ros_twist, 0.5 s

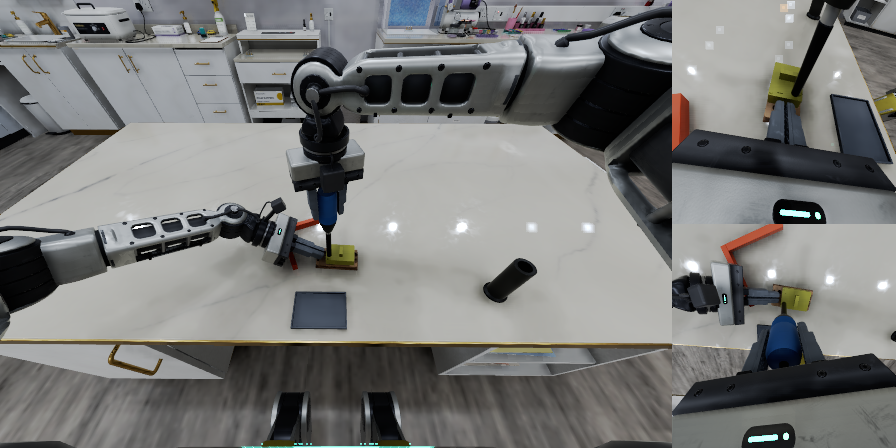R 419 16 948, 0 0 -100, 31 -95 0, 37. L 433 43 789, -6 -87 -48, -100 7 -1, 2. Base. Head 0 48. Camera 117 0 1241, 67 0 -74, 0 -100 0

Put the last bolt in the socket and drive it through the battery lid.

right_twist: {linear: {x: 0.000, y: 0.000, z: -0.002}, angular: {x: 0.00, y: 0.00, z: 0.00}}
right_gripper: {position: 0.027}
left_twist: {linear: {x: 0.000, y: 0.000, z: 0.000}, angular: {x: 0.00, y: 0.00, z: 0.00}}
left_gripper: {position: 0.006}
cmd_vel: {linear: {x: 0.000, y: 0.000}, angular: {z: 0.000}}
head: {pan: 0.00, tilt: 0.00}
